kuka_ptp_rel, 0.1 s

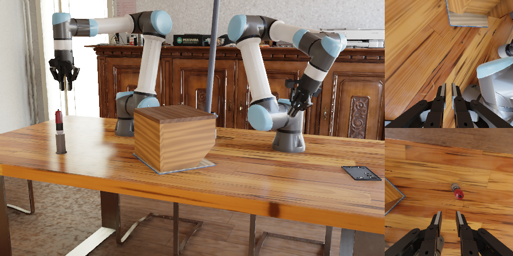R joints -27 -12 108 96 90 -33, 480 -482 302, 0 0 -100, 11 -99 0, 27. L joints -50 -25 125 76 78 -103, 331 458 228, -9 -43 -90, -75 -56 35, 10. Camera 1868 602 491, -92 -33 -22, -34 94 0

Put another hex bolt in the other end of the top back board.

L: PTP_REL {A1 -4.22, A2 1.33, A3 0.28, A4 0.79, A5 0.29, A6 -6.91}
